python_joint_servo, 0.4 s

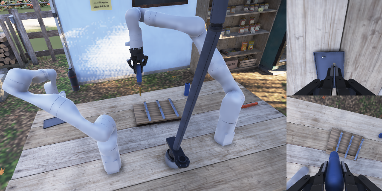R joints 38 38 -29 46 17 100 -47, 420 85 1126, -1 -1 -100, 20 -98 1, 32. L joints -60 63 -59 79 60 70 76, 527 658 824, -1 9 -100, -99 -14 0, 2. Camera -545 268 1596, 81 -17 -56, -24 -97 -5
right.servo_j([0.659, 0.655, -0.501, 0.806, 0.301, 1.747, -0.816])
right.gripper.move(0.032)
left.servo_j([-1.050, 1.099, -1.026, 1.383, 1.054, 1.214, 1.319])
left.gripper.move(0.002)

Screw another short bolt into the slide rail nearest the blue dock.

right.servo_j([0.660, 0.655, -0.500, 0.803, 0.301, 1.750, -0.816])
right.gripper.move(0.022)
left.servo_j([-1.055, 1.104, -1.050, 1.383, 1.026, 1.237, 1.337])
left.gripper.move(0.001)
